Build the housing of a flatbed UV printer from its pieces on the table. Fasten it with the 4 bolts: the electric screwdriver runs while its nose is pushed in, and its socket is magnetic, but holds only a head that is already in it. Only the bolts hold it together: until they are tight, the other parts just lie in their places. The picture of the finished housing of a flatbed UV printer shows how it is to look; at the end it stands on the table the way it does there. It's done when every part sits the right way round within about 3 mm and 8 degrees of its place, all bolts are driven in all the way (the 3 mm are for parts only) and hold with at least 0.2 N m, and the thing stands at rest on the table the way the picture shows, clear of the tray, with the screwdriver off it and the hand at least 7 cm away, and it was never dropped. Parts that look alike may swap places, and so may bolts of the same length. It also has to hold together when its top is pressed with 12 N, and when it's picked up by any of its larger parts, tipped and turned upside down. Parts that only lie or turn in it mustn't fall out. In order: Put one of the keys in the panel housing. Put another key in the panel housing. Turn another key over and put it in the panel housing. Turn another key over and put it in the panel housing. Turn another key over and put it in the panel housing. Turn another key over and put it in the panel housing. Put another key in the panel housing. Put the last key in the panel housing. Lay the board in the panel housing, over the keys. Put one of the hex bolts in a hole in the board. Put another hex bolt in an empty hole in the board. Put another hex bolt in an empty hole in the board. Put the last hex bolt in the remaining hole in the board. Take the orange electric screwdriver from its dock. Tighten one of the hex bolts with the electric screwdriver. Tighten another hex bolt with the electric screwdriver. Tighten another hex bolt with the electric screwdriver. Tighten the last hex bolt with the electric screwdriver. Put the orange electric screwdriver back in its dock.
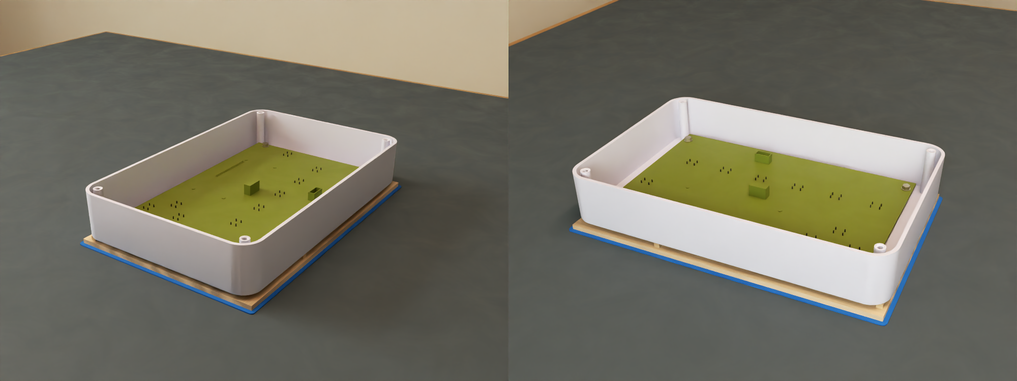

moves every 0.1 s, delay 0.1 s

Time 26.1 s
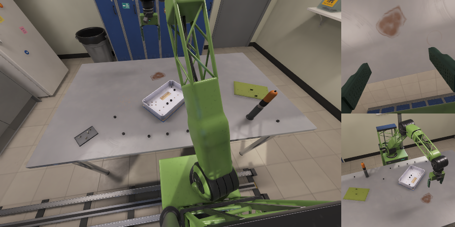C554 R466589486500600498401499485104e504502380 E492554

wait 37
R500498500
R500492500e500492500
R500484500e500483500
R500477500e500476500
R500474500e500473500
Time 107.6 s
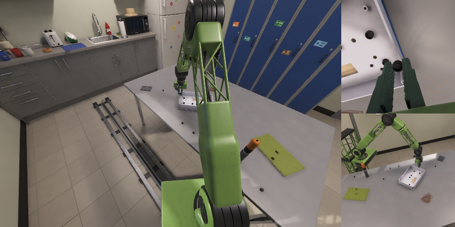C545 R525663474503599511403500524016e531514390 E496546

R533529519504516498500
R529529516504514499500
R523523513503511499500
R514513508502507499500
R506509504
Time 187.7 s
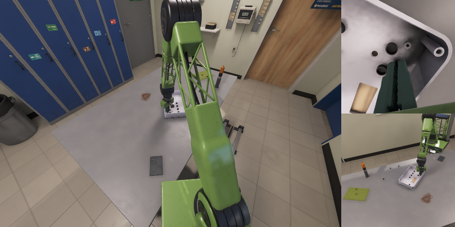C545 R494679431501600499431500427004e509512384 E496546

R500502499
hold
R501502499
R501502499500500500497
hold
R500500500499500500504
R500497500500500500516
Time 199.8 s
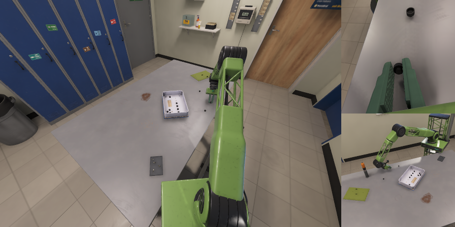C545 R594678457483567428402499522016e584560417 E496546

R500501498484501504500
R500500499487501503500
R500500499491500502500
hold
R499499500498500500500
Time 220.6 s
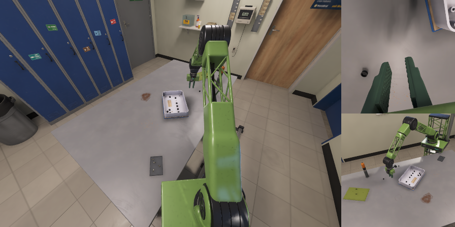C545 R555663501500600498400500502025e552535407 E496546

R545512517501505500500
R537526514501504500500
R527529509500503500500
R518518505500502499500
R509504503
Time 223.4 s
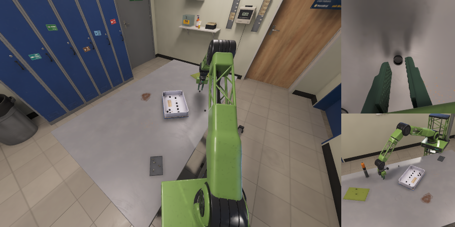C545 R579678510500600498401500511025e566551415 E496546

R499506500
R500506500
R500505500
R500503500
hold
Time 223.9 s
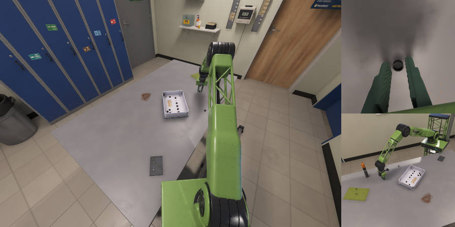C545 R579682510499600498401500511025e567553416 E496546

R500501500500500500483
hold
hold
hold
hold
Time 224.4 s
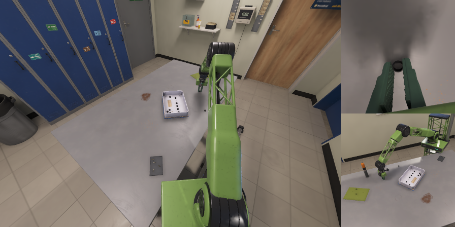C545 R579682510499600498401500511016e567553417 E496546

hold
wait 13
R500499500
R497493499
R492485497501499500500
R483473493502498500500
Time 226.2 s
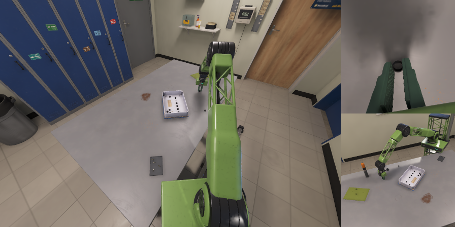C545 R578680510499600499401500511016e566553416 E496546

R474465490502497499500
R465467485502496499500
R460477481502496500500
R457487478503495500500
R456493476503495500500
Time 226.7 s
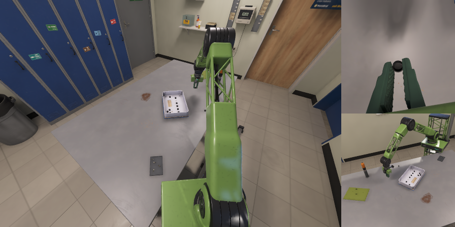C545 R562666503500600503400500505016e557537408 E496546

R455496475503495500500
R456496474504494500500
R458496473504494500500
R460496473503495501500
R461497473503495501500
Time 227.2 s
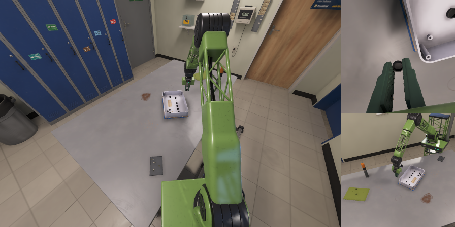C545 R539664489500599511400501495016e543523399 E496546

R462499471503494500500
R463508471503494500500
R466521473503495501500
R471529477503496501500
R478529480502497501500
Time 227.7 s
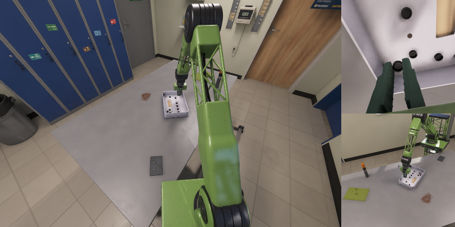C545 R519669474498599516401501485016e531516392 E496546

R486521487501498500500
R494512494
R498505498
R499503500500500501500
hold
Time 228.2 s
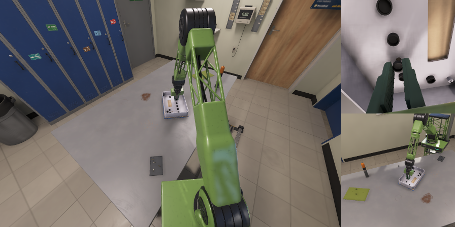C545 R514677469498598518401501483016e526519394 E496546

R500500500
hold
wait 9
R500501500
R499503500
R499504500
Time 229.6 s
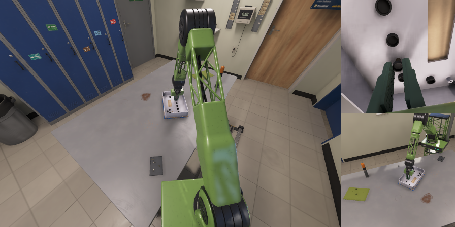C545 R514678469497598518401500483016e526520394 E496546

R499503500
R500502499
R500502499
R500503498499500499500
R500502498497500499500
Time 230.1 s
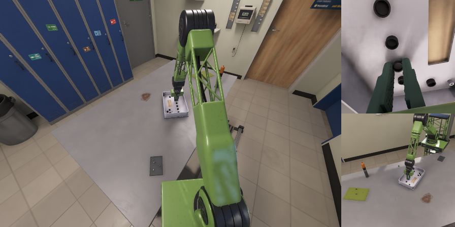C545 R514679469497598518401500483016e525521395 E496546

R501502499493500499500
R501502499490500499500
R501503499490500498500
R501503500491500498500
R501502500492500499500
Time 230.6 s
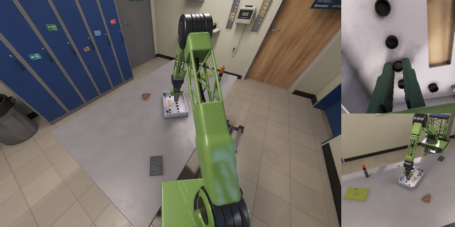C545 R514680469500600504401500483016e525524397 E496546

R501501500495500499500
R500501500498500499500
hold
hold
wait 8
R501501500500500500515
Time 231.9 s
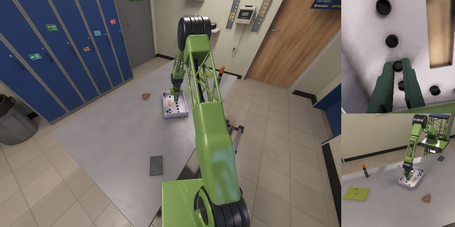C545 R514680469501600497401501483016e525526399 E496546

R501501500500500500506
hold
hold
hold
hold
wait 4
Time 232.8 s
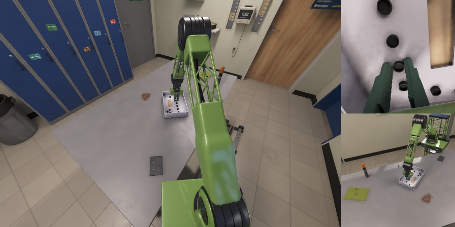C545 R514680469501600498401501483022e525526399 E496546

hold
hold
hold
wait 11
R499499500
R499495500
